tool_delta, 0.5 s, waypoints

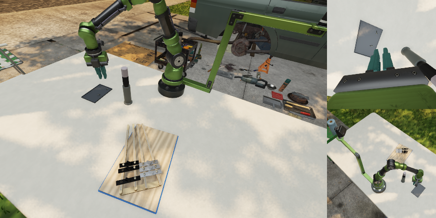R -285 432 674, 5 99 10, 99 -7 13, 13. Camera 562, 6 69 72, 100 -8 0

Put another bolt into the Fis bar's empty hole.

R536486595501501514500
